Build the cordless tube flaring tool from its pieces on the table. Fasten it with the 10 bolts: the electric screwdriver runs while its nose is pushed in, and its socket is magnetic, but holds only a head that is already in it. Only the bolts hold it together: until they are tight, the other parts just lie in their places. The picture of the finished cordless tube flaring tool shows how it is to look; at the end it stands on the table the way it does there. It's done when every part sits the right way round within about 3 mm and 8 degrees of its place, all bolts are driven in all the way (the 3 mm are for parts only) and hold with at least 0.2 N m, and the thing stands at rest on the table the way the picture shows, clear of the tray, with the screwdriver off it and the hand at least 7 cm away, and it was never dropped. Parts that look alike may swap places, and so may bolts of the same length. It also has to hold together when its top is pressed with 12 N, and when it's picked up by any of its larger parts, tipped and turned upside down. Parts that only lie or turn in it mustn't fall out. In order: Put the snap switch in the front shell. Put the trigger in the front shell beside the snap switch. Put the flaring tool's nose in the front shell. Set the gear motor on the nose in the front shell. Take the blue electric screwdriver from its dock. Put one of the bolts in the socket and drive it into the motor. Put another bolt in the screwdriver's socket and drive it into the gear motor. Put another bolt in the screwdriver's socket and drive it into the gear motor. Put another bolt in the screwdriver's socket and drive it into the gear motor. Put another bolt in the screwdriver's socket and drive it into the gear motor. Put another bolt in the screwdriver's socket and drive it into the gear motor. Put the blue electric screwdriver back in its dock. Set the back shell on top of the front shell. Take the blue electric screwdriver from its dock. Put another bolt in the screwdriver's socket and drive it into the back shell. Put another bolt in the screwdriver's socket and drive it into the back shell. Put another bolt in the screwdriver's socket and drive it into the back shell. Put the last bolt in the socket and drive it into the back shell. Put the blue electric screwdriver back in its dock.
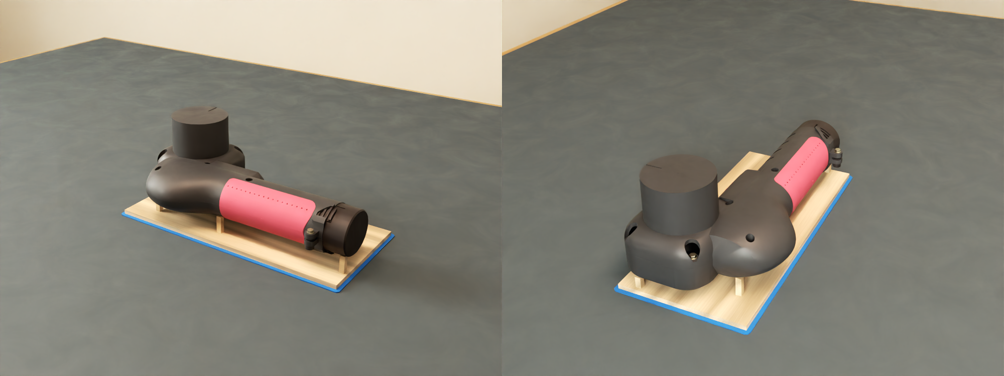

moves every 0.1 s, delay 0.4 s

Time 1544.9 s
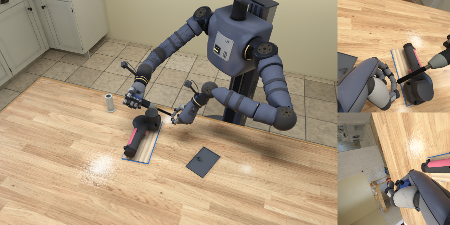C544 R461686448514468406446577466000t537564602i520537570m506536570r491533569l477532567e483709575 L504720463438565544524462589000t518461607i519449609m507455563r490457556l478458551e610683425

L500499502496498500500
L500499501
Rl501507478
Ri500506483
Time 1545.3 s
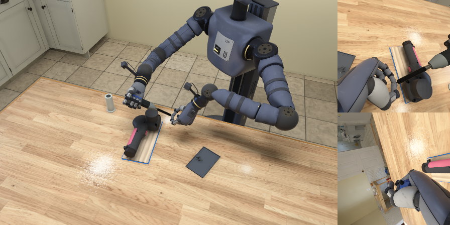C544 R461686448514468406445576466000t537564602i520537570m505536570r491534569l477532567e483709574 L504720462439563548526459587000t518461607i519449609m507455563r490457556l478458551e611682425

Rm500508481
hold
hold
hold
